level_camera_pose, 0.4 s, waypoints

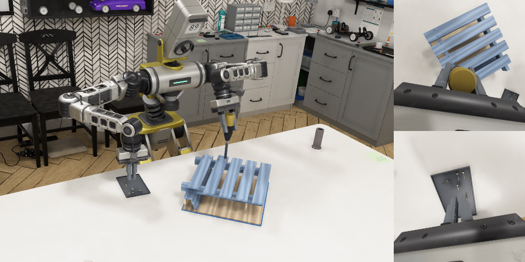R -188 887 1440, 0 100 1, -90 0 -43, 8. L 181 702 1539, 26 90 -35, -81 1 -58, 36. Base. Camera 944, 3 42 90, 100 -7 0
R453722610500600501410500457008 L545676635526590465419501442036 B500500500

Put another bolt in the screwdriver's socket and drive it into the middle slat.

R453722610500600501410500457009 L545679635525590465418501442026
